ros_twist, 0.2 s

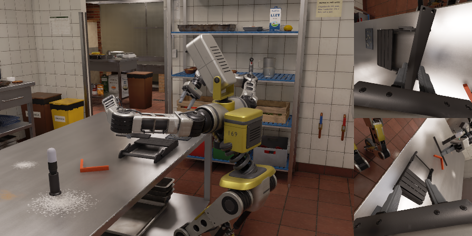R 394 -161 241, -4 72 -69, 34 66 67, 56. L 432 222 151, 0 -55 -83, -14 83 -55, 25. Base. Camera -840 1381 653, 62 -74 -24, -77 -64 -1

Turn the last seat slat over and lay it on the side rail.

right_twist: {linear: {x: 0.090, y: 0.163, z: 0.000}, angular: {x: 1.40, y: 0.03, z: 0.07}}
right_gripper: {position: 0.056}
left_twist: {linear: {x: 0.056, y: -0.201, z: 0.053}, angular: {x: -1.07, y: 0.13, z: 0.21}}
left_gripper: {position: 0.020}
cmd_vel: {linear: {x: 0.000, y: 0.000}, angular: {z: 0.00}}
